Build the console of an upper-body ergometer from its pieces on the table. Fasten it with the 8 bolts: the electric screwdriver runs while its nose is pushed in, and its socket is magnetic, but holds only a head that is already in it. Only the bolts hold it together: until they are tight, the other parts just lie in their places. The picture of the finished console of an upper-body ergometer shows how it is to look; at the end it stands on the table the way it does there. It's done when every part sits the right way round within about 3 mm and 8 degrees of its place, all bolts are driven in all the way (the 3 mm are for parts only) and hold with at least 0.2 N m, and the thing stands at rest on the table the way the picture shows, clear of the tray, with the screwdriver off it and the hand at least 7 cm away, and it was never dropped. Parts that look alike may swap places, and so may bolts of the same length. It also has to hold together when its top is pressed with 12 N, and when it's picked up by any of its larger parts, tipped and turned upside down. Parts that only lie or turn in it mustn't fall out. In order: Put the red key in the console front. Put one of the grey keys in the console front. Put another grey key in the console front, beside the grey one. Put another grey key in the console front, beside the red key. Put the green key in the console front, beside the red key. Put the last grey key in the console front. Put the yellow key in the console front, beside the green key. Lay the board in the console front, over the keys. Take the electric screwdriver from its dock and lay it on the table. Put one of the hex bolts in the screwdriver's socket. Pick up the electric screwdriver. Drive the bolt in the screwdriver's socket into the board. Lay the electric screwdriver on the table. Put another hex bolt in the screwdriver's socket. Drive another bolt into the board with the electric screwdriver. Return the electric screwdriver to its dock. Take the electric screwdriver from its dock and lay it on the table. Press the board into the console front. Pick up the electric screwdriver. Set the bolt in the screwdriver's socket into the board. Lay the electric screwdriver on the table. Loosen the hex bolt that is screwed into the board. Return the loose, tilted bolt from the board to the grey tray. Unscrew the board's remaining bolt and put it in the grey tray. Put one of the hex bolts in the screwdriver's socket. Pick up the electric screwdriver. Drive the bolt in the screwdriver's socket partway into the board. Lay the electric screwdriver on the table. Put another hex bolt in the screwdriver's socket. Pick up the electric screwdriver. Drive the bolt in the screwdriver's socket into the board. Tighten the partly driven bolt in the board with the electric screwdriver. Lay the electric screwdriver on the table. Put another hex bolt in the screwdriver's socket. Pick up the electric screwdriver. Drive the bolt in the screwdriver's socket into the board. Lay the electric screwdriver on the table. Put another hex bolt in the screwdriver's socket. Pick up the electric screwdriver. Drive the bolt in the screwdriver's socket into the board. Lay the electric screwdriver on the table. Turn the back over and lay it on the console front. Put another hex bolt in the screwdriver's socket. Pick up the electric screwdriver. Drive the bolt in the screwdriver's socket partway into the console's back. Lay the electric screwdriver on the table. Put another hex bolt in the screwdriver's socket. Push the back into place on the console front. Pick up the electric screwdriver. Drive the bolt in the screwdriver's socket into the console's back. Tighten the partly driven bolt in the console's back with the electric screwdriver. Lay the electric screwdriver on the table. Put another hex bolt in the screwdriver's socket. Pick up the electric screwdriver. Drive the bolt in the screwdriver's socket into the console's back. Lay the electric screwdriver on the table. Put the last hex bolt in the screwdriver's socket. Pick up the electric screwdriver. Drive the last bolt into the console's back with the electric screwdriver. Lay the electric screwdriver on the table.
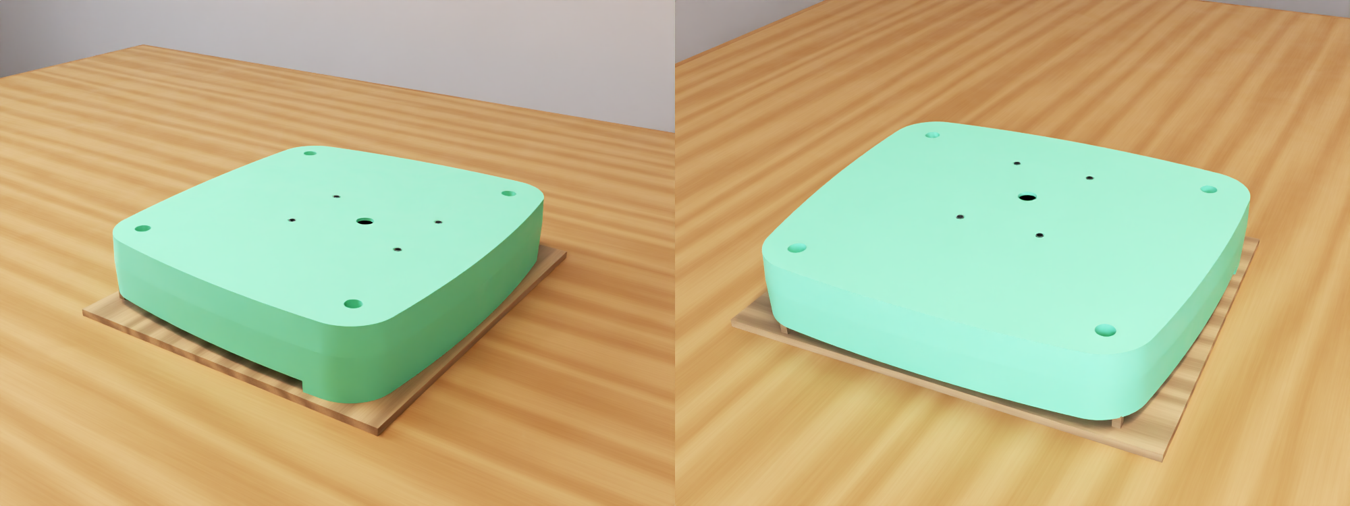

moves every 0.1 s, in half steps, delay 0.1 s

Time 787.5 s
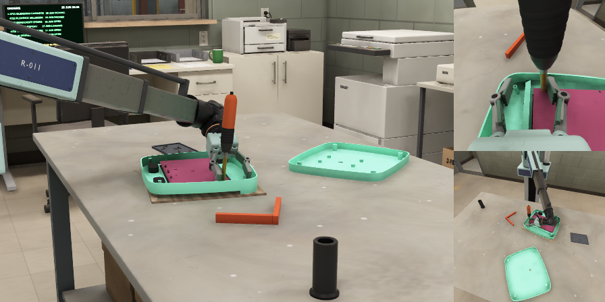C513 R503606630524544414404498472062e472572663

hold
hold
hold
hold
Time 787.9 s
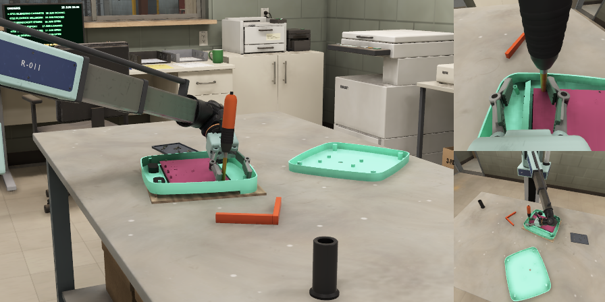C513 R503606630524544414404498472062e472572663

hold
hold
R497500499502502499500
hold
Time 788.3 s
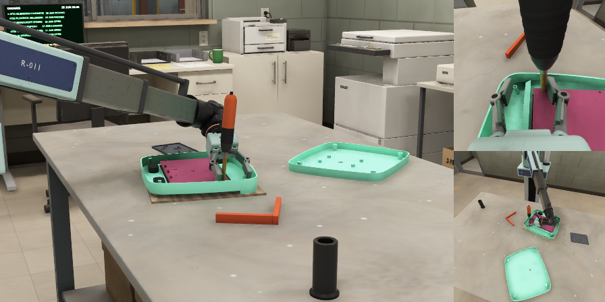C513 R503606630524544414404498472062e472572663

hold
hold
hold
hold
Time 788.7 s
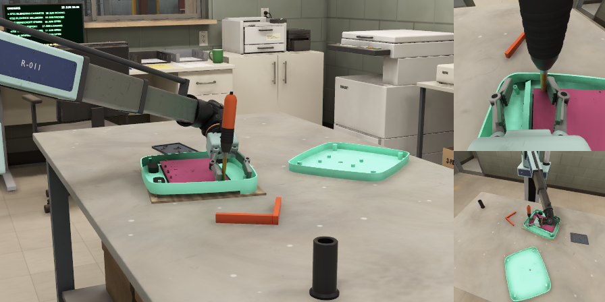C513 R503606630524545414404497472062e472572663

hold
hold
hold
hold
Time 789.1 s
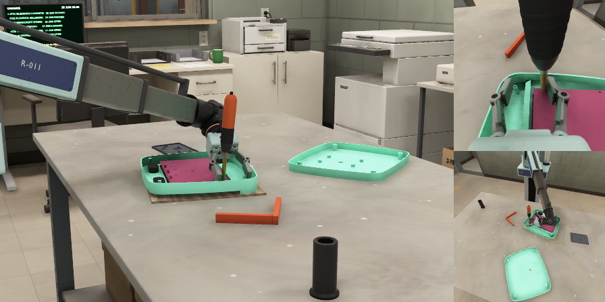C513 R503606630524545414404497472062e472572663

hold
hold
hold
hold
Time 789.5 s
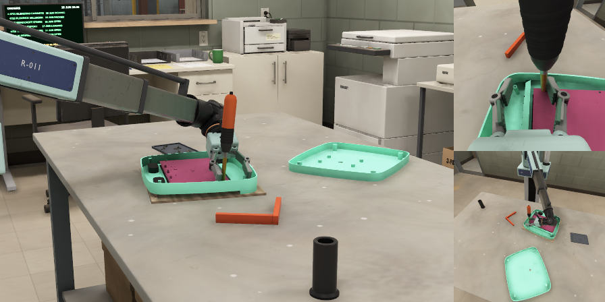C513 R503606630524545414404497472062e472572663

hold
hold
hold
hold
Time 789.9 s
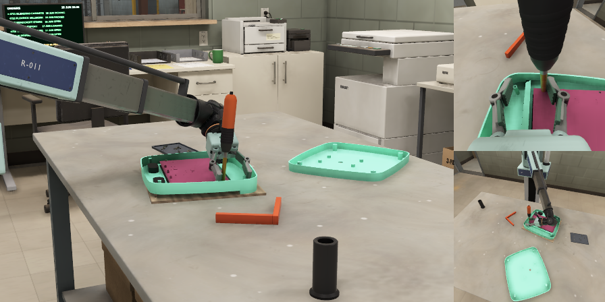C513 R503606630524545414404497472062e472572663

hold
hold
hold
hold
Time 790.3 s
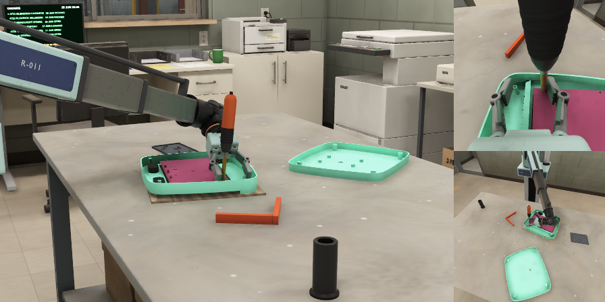C513 R503606630524545414404497472062e472572663

hold
hold
hold
hold
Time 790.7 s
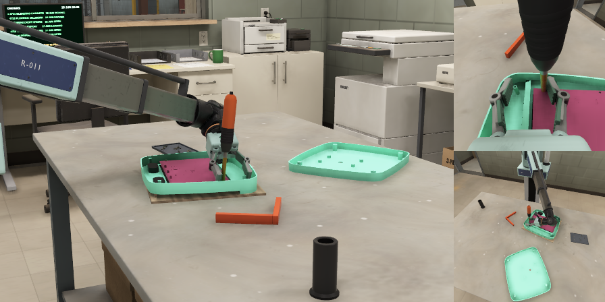C513 R503606630524545414404497472062e472572663

hold
hold
hold
hold
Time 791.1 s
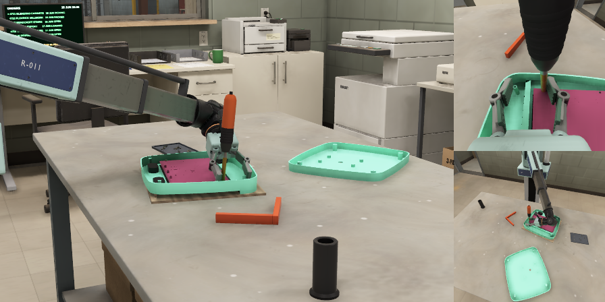C513 R503606630524545414404497472062e472572663

hold
hold
hold
hold
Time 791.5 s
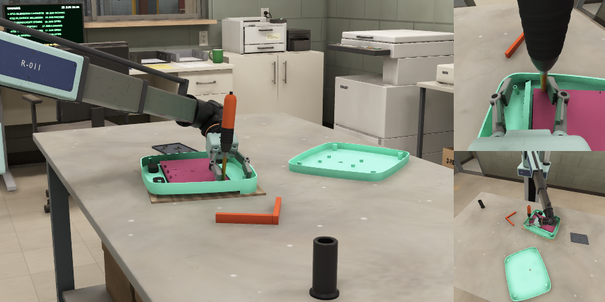C513 R503606630524545414404498472062e472572663

hold
hold
hold
hold
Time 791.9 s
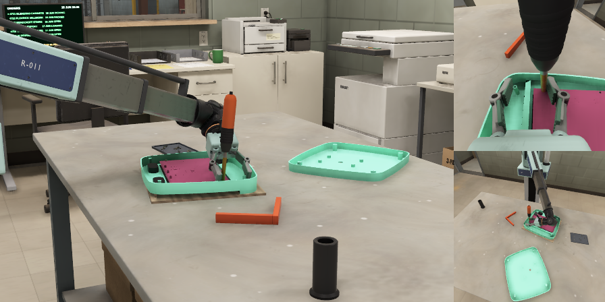C513 R503606630524545414404497472062e472572663

hold
hold
hold
hold
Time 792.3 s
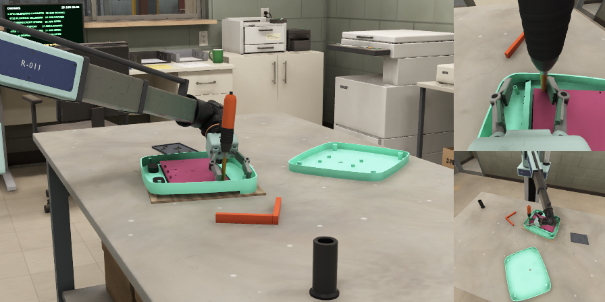C513 R503606630524545414404497472062e472572663

hold
hold
hold
hold
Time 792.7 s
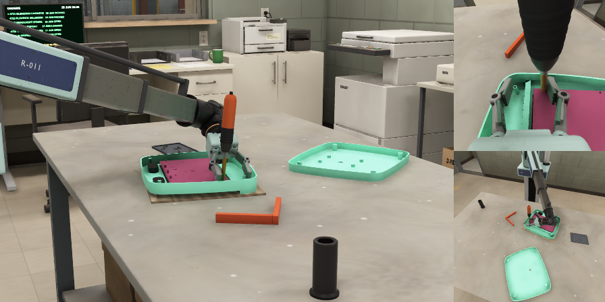C513 R503606630524545414404497472062e472572663

hold
hold
hold
hold
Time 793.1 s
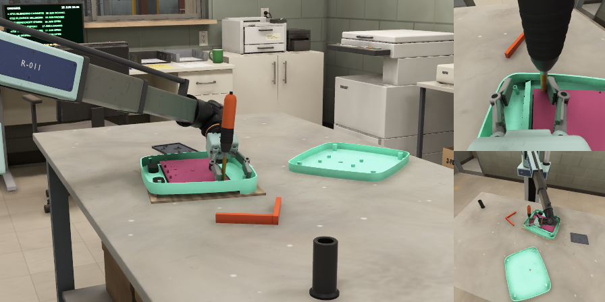C513 R503606630524545414404497472062e472572663

hold
hold
hold
hold
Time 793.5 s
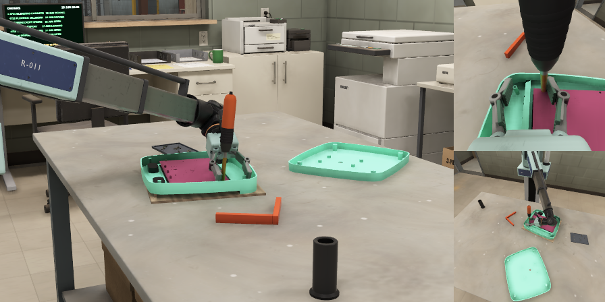C513 R503606630524545414404497472062e472572663

hold
hold
hold
hold
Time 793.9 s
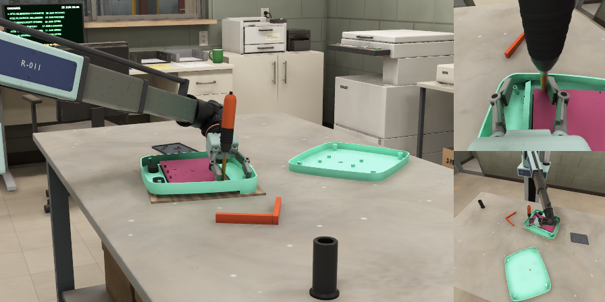C513 R503606630524545414404497472062e472572663

hold
hold
hold
hold
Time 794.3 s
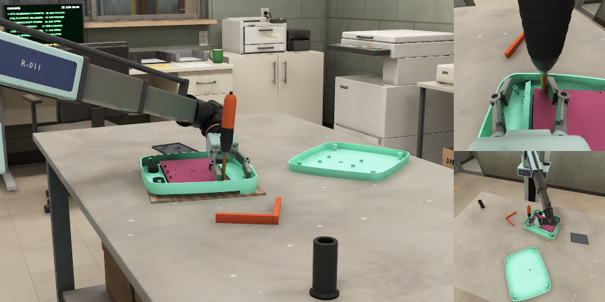C513 R503606630524545414404497472062e472572663

hold
hold
hold
hold
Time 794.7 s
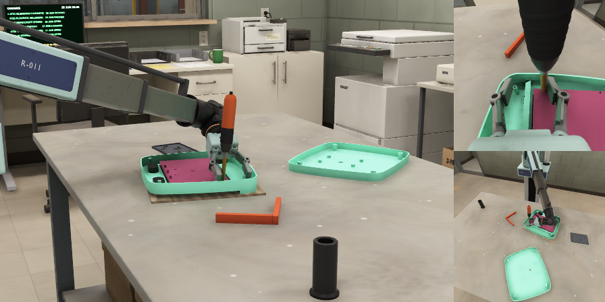C513 R503606630524545414404497472062e472572663

hold
hold
hold
hold
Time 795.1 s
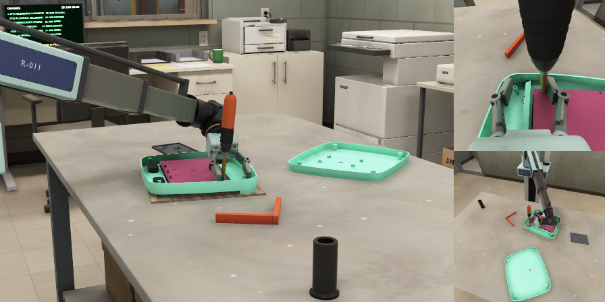C513 R503606630524545414404497472062e472572663

hold
hold
hold
hold
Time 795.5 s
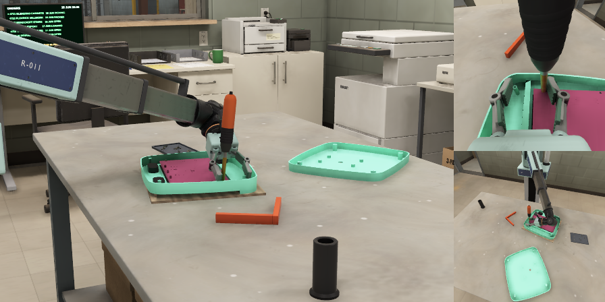C513 R503606630524545414404497472062e472572663

hold
hold
hold
hold
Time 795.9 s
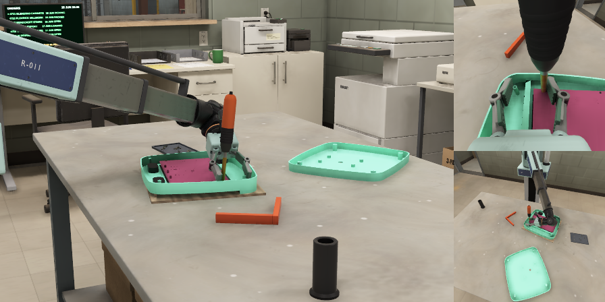C513 R503606630524545414404497472062e472572663

hold
hold
hold
hold
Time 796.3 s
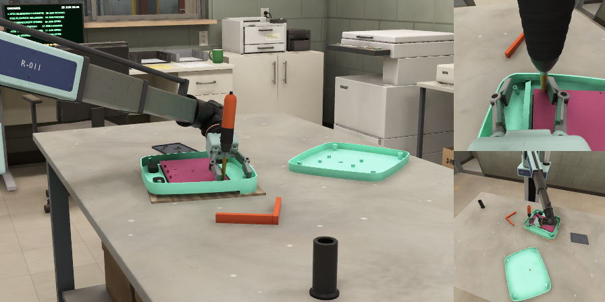C513 R503606630524545414404497472062e472572663

hold
hold
hold
hold
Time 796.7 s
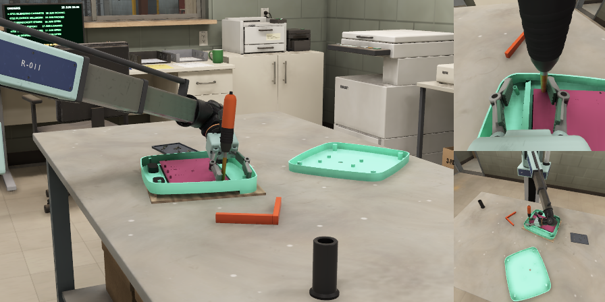C513 R503606630524545414404497472062e472572663

hold
hold
hold
hold
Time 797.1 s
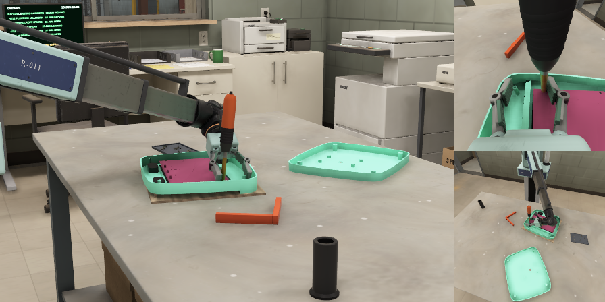C513 R503606630524545414404497472062e472572663

hold
hold
hold
hold
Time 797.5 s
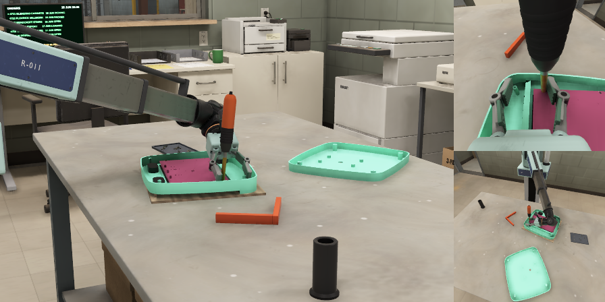C513 R503606630524545414404497472062e472572663

hold
hold
hold
hold
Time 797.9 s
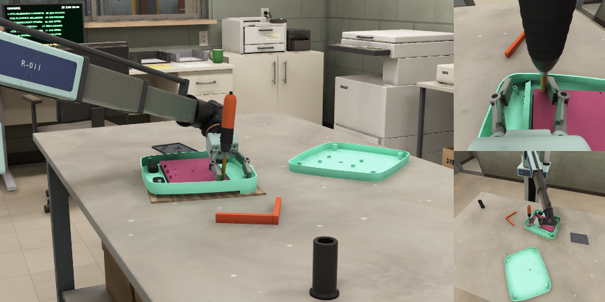C513 R503606630524545414404497472062e472572663

hold
hold
hold
hold
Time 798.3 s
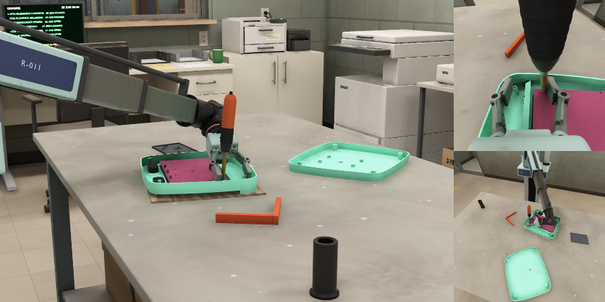C513 R503606630524545414404497472062e472572663

hold
hold
hold
hold
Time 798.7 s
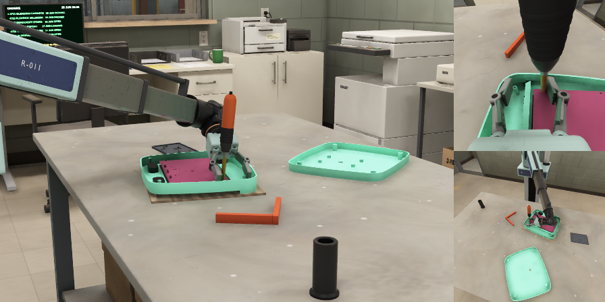C513 R503606630524545414404497472062e472572663

hold
hold
hold
hold
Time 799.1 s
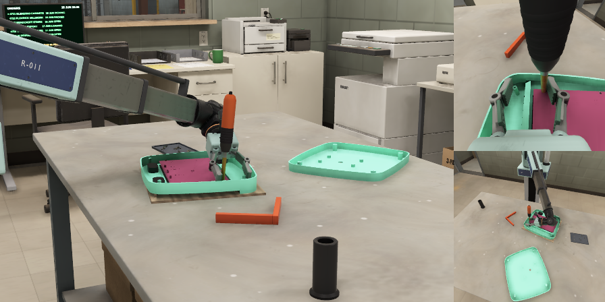C513 R503606630524545414404497472062e472572663

hold
hold
hold
hold
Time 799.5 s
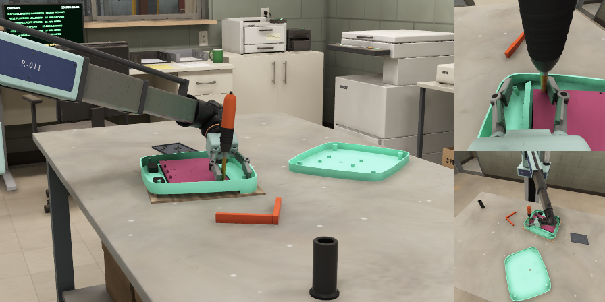C513 R503606630524545414404497472062e472572663

hold
hold
hold
hold
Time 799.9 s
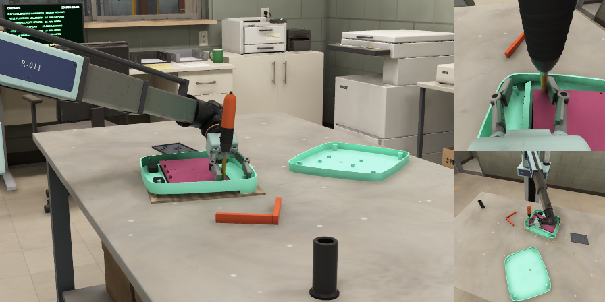C513 R503606630524545414404497472062e472572663

hold
hold
hold
hold
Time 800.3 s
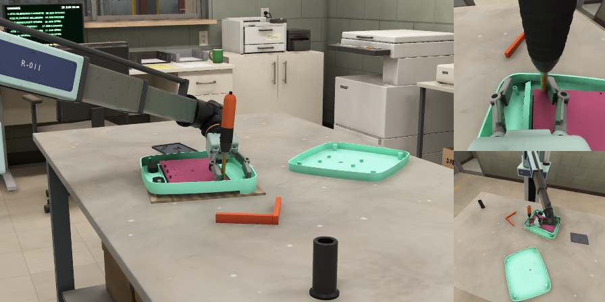C513 R503606630524545414404497472062e472572663

hold
hold
hold
hold
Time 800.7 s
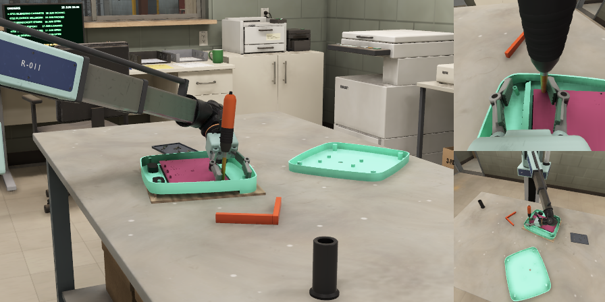C513 R503606630524545414404497472062e472572663

hold
hold
hold
hold
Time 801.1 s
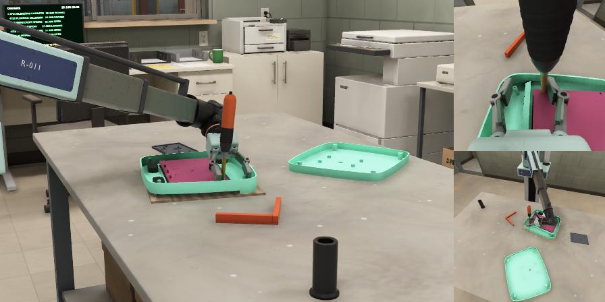C513 R503606630524545414404497472062e472572663

hold
hold
hold
hold
